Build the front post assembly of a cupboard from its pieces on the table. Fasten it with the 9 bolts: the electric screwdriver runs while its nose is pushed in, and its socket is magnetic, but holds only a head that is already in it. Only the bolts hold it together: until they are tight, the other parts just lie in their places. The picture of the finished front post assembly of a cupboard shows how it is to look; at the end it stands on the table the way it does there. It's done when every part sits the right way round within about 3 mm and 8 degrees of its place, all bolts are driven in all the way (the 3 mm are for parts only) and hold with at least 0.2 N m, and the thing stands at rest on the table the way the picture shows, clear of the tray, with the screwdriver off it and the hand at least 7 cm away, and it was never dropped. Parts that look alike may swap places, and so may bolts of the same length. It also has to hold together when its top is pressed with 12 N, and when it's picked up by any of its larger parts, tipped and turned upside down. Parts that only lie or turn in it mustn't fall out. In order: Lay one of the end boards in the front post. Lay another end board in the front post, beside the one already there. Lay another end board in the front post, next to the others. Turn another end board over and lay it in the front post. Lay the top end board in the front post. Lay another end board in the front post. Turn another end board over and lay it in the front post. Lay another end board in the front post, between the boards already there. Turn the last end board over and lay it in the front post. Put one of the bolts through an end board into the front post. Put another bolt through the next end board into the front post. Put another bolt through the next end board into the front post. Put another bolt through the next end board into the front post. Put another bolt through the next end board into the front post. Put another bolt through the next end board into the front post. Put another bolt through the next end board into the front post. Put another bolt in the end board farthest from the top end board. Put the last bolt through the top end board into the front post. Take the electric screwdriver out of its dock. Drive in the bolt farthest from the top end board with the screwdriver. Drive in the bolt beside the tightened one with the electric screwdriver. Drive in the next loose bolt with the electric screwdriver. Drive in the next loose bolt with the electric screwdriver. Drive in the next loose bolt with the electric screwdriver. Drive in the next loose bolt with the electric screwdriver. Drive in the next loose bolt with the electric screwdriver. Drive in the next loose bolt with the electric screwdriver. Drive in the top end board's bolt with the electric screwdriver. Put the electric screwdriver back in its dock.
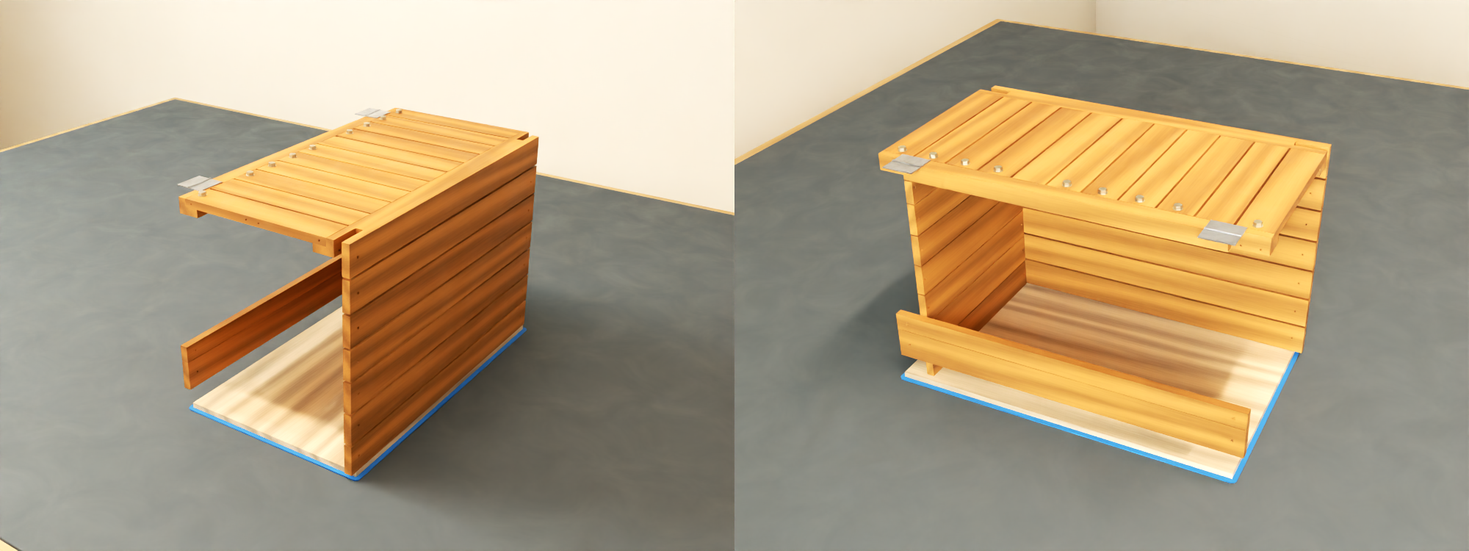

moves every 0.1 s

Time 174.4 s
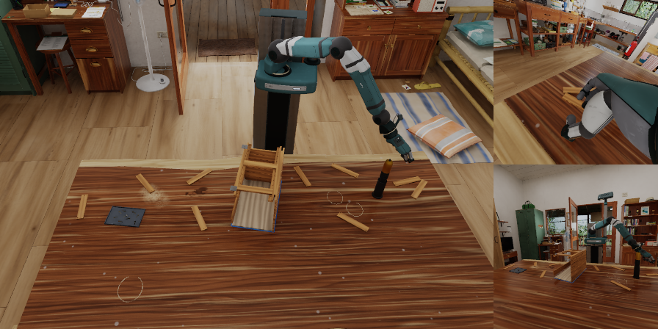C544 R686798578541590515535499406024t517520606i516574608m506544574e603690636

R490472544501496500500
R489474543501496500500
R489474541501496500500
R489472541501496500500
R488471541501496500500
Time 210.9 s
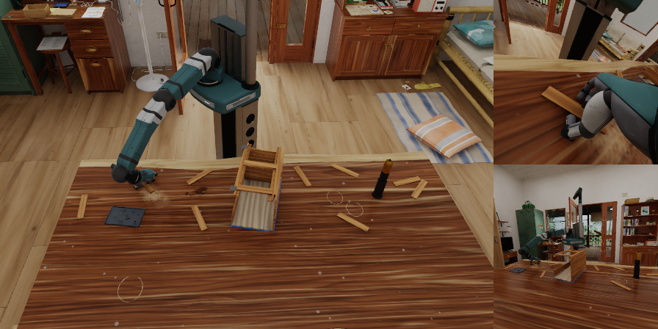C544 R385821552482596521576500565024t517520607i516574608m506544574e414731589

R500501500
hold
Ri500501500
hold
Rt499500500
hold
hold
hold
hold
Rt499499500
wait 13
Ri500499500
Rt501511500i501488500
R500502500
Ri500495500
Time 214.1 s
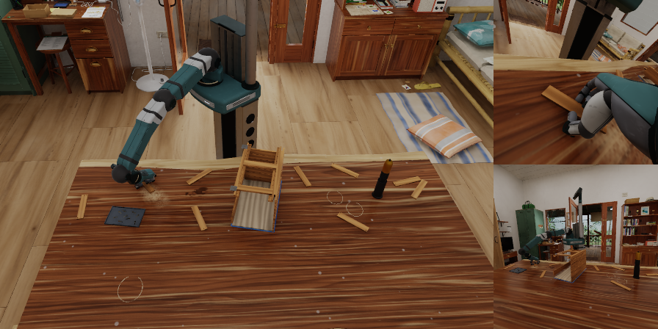C544 R385821552482596521576500565013t517526605i518564607m506544572e414731589

R500501500t500504500i501494499m500500497
Rt500504499m500500497
Ri501493498m500500497
Rm500500497
Rm500500497
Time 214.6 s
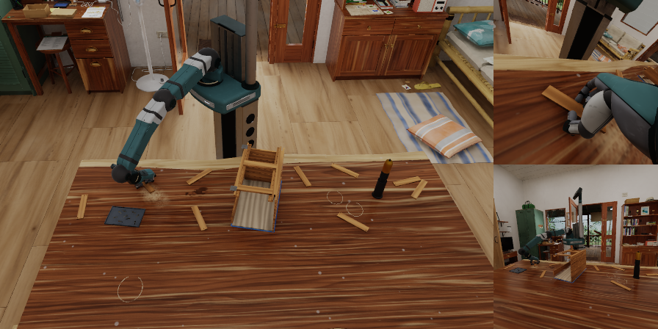C544 R385821552482596521576500565012t517527606i518564608m506544567e414731589

Rm500500497
Rm500500497
Rm500501498
Rm500501498
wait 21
R500501500
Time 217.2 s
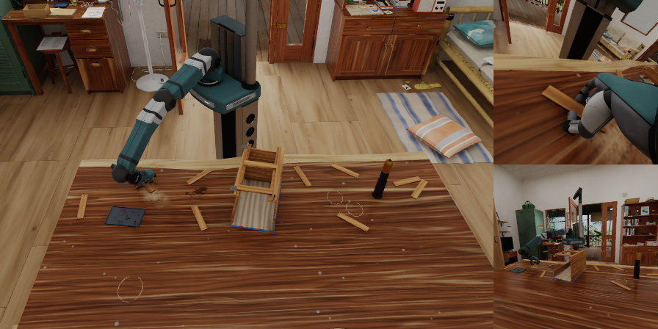C544 R385821552482596521576500565012t517527606i518564608m506545563e414731589

R500499500
R501496500
R501491500
R501485500
R502479498500501501500
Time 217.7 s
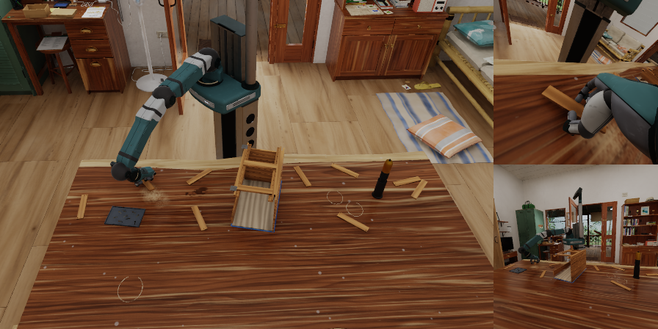C544 R386816551481596521576500565012t517527607i518564608m506545563e414727588

R505473494499502504500
R509466491499504507500
R513458487499507510500
R516454484498508511500
R517453483497509512500
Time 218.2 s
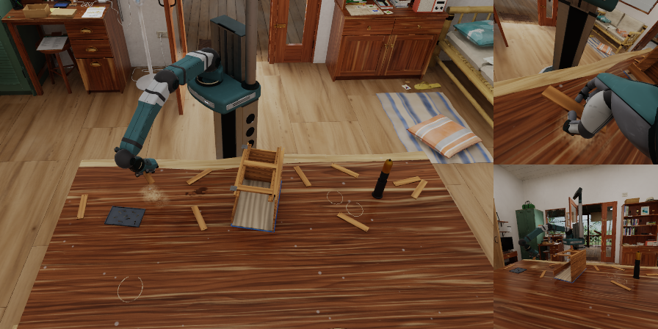C544 R392795544468592521581515556012t518527607i518564608m506545562e419707587

R518454483497510512500
R519455483497510511500
R519456483496510510500
R517456484496510510500
R517456486495511510500
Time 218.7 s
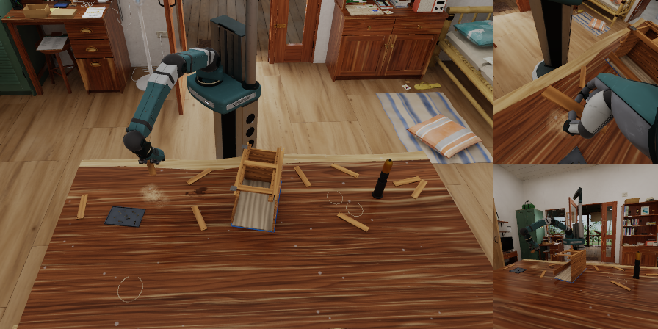C544 R401771535454586523585536538012t518527607i518564608m506545562e429690589

R518458487494512510500
R520462486494513510500
R523470484494514509500
R525478483493514509500
R525486483492515508500
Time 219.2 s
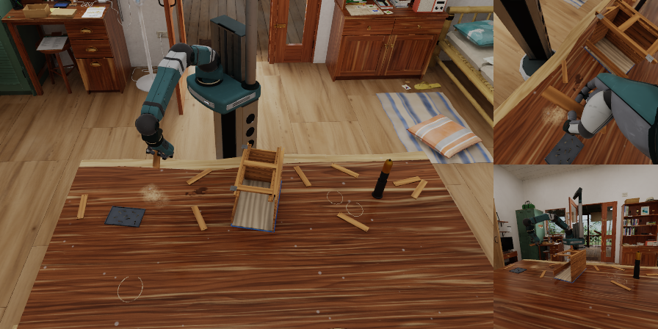C544 R413754527445580526584554511012t518527607i518564608m506545562e437680591

R524491483492515507500
R524496483492515506500
R524498483491515505500
R525498485491515505500
R526498487491516504500
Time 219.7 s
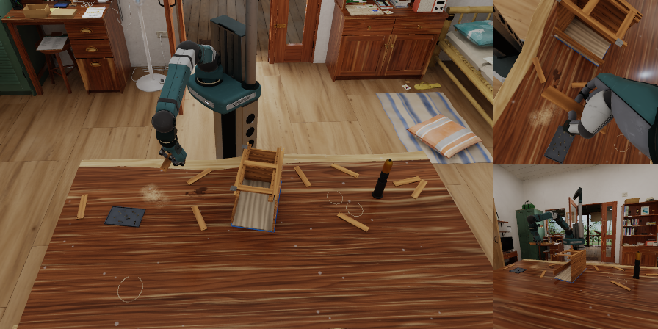C544 R427752518445578530576562479012t518527607i518564608m506545562e444678591

R527499488491516503500
R528500489491516502500
R528500489490516501500
R529500489490516500500
R529499489491516499500
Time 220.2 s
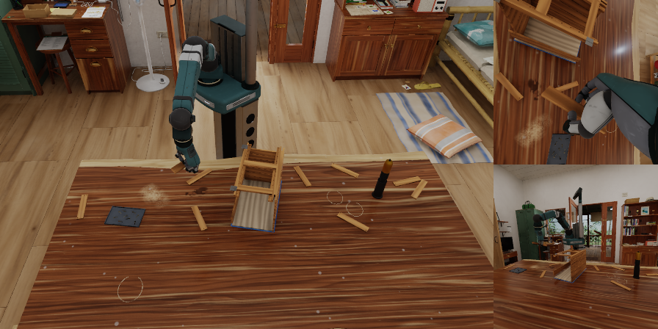C544 R442752511452582532563557447012t518527607i518564608m506545562e451674593

R529499489491516498500
R530499489490515498500
R530499491490515497500
R530498493491515496500
R530498495491516495500
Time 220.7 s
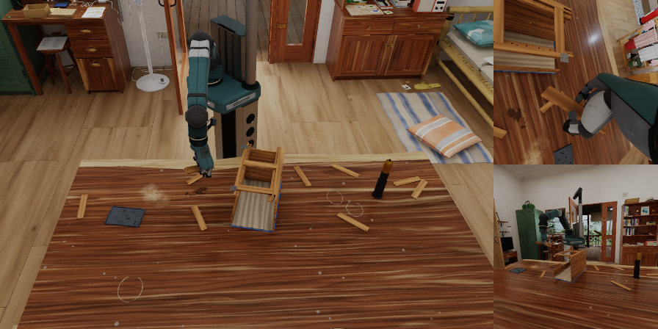C544 R459752506466589530546544423012t518527607i518564608m506545562e457670596

R530500496491516494500
R531501496491515494500
R532502496492514493500
R532503496492514492500
R532504497492515491500
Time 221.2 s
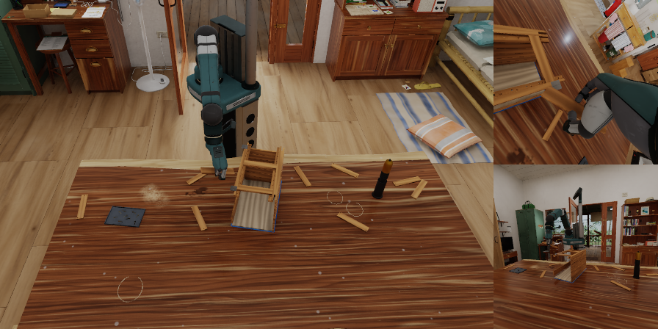C544 R476753503486596522526526407012t518527607i518564608m506545562e462666599

R531505498492514490500
R531505498492513490500
R531506498492513489500
R531508499493513488500
R532510501494513488500
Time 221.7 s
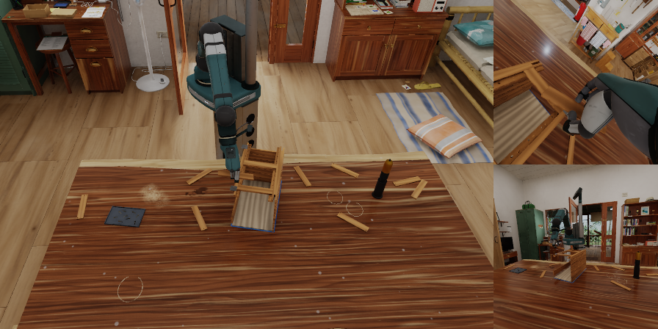C544 R493757501509599509505509401012t518527607i518564608m506545562e467664602

R533510504494512487500
R533509505494511487500
R529508505495510488500
R524508504496508489500
R518508503497506491500
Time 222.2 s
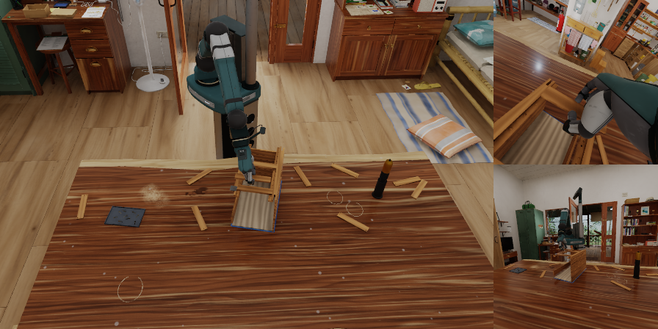C544 R509762502531595497488501401012t518527607i518564608m506545562e472664603

R513508503498504494500
R507511501499502496500
R502512500
R500507500
R500501501
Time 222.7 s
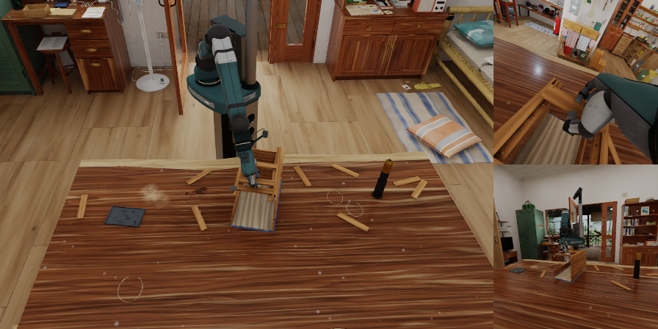C544 R512766502535593494485500401012t518527607i518564608m506545562e473666602

R500500501
hold
R500500500500500500500
hold
hold
Rt499503498
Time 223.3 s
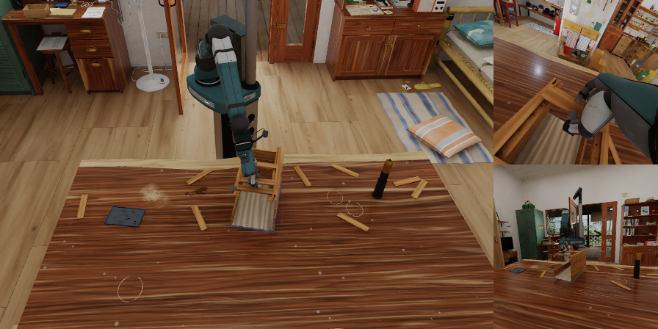C544 R512766502535593494485500401012t518527607i518564608m506545562e474666602

hold
hold
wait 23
R500501500
R499503500
R499505500
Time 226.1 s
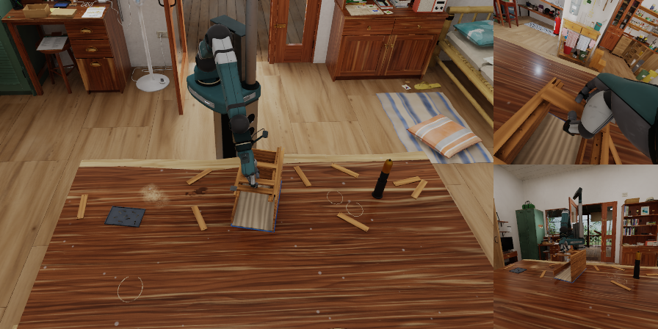C544 R512767502535593494485500401012t517527607i518564608m506545562e474666602

R499506500
R500506501
R500505501
hold
R499501500
